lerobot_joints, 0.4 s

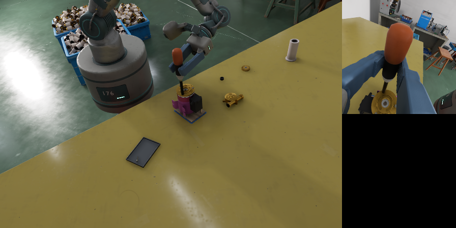R joints -70 35 107 -59 90 -34, 375 329 234, 66 -67 -32, -71 -70 -1, 28. Torso joints 109. Base. Camera 1142 394 781, -70 -10 -71, -1 99 -13
{"j1.pos": -69.9, "j2.pos": 34.9, "j3.pos": 107.0, "j4.pos": -58.9, "j5.pos": 90.1, "j6.pos": -33.5, "grip.pos": 31, "t1.pos": 109.1, "forward.pos": 0.0, "left.pos": 0.0, "turn_left.pos": 0.0}

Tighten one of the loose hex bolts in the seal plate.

{"j1.pos": -69.8, "j2.pos": 35.1, "j3.pos": 107.1, "j4.pos": -58.8, "j5.pos": 89.7, "j6.pos": -33.6, "grip.pos": 0, "t1.pos": 108.9, "forward.pos": 0.1, "left.pos": -0.1, "turn_left.pos": 0.0}
